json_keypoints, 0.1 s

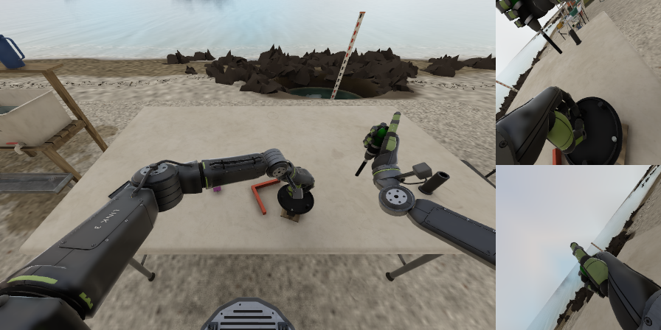R 552 -345 302, 81 54 20, 51 -84 22, 0, tips 68 94 80, 22 47 83, 6 36 71, -12 35 71, -28 43 74. L 482 -191 62, 2 -7 -100, -35 93 -7, 1, tips 18 -35 107, 19 -56 108, 7 -45 65, -10 -42 58, -21 -41 52. Base. Head 0 45. Camera 104 -3 594, 71 0 -71, 0 -100 0
{"right": {"points": [454.8, -410.1, 277.6, 547.4, -336.4, 299.6, 557.5, -353.1, 303.9], "thumb": [68.2, 94.1, 79.5], "index": [21.8, 47.3, 82.9], "middle": [5.6, 36.1, 71.3], "ring": [-11.6, 35.0, 70.7], "little": [-28.0, 43.2, 73.9]}, "left": {"points": [478.8, -183.3, 181.7, 478.1, -181.4, 61.2, 485.4, -200.8, 62.7], "thumb": [17.5, -34.8, 106.7], "index": [18.9, -56.1, 108.2], "middle": [6.8, -44.9, 64.6], "ring": [-9.7, -41.8, 57.8], "little": [-21.5, -41.3, 52.2]}, "base": [0.0, 0.0, 0.000], "head": [0.001, 0.786]}

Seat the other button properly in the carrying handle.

{"right": {"points": [454.7, -410.3, 278.3, 547.4, -336.5, 299.9, 557.5, -353.2, 304.2], "thumb": [63.8, 95.9, 79.8], "index": [21.8, 46.6, 80.9], "middle": [5.5, 38.3, 69.6], "ring": [-11.8, 36.4, 67.7], "little": [-27.9, 43.1, 72.4]}, "left": {"points": [479.8, -184.1, 181.4, 479.3, -182.7, 61.0, 486.3, -201.4, 62.4], "thumb": [17.8, -39.7, 104.1], "index": [19.5, -51.9, 106.0], "middle": [6.8, -45.0, 64.6], "ring": [-9.8, -41.2, 58.4], "little": [-21.2, -41.3, 52.2]}, "base": [0.0, -0.1, 0.000]}
